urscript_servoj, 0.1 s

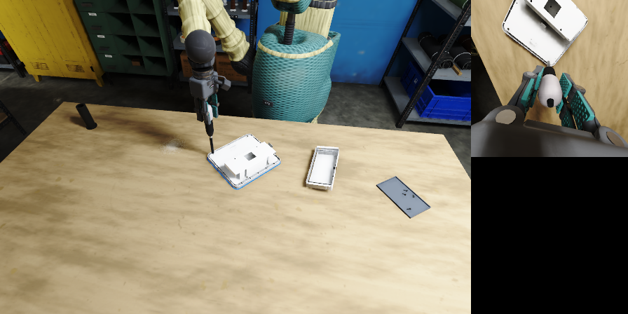R joints 152 14 45 94 -30 -75 -45, 680 5 212, 1 1 -100, 100 2 1, 32. Torso joints 302. Base. Camera 1209 474 750, -57 -38 -73, -55 83 -1
servoj([2.6481, 0.2498, 0.7818, 1.6369, -0.5269, -1.3142, -0.7898])
rq_move(181)
set_torso([0.302])
set_base([0.000, 0.000, 0.0000])

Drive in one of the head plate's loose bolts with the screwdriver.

servoj([2.6256, 0.2660, 0.8144, 1.6318, -0.5548, -1.3386, -0.9128])
rq_move(255)
set_base([0.000, 0.000, -0.0001])
